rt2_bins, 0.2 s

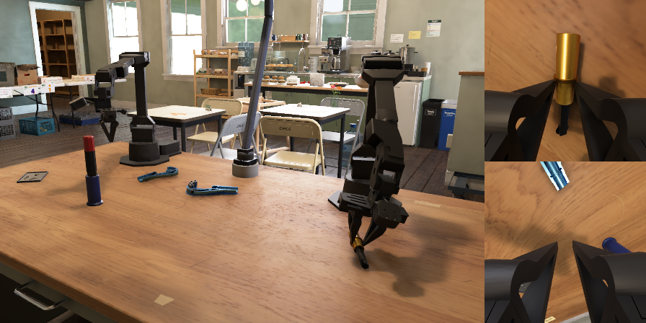R 366 -308 169, 1 0 -100, 53 85 1, 19. L 374 547 25, 3 -24 -97, -48 85 -23, 24. Camera 1244 776 450, -81 -52 -26, -54 84 0

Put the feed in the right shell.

0 128 128 128 128 128 128 184 128 127 129 150 141 127 203
